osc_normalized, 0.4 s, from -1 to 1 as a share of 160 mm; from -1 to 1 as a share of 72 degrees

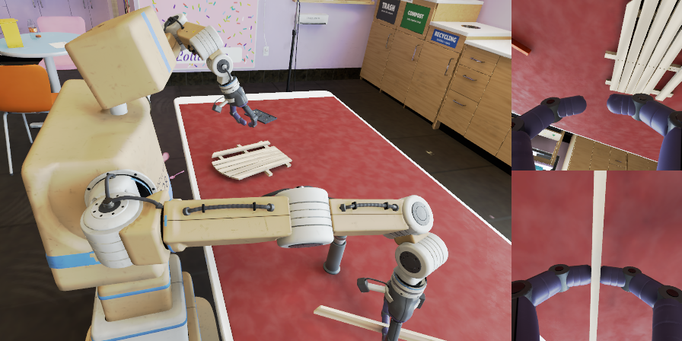R 535 -395 79, -1 0 -100, 52 85 0, 2, tips 0 -11 130, 0 8 130. L 401 292 240, 42 0 -91, -42 89 -19, 18, tips 0 17 130, 0 -17 131. Base. Camera 112 -711 758, 26 79 -56, 96 -27 6

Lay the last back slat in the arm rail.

[-0.013, 0.086, 0.132, 0.025, -0.012, 0.064, 1.00, 0.000, 0.000, 0.000, 0.000, 0.000, 0.000, 0.000, 0.000, 0.000, 0.000, 0.000, 0.000, 0.72, 0.000, 0.000, 0.000, 0.000, 0.000, 0.000, 0.000, 0.000, 0.000]
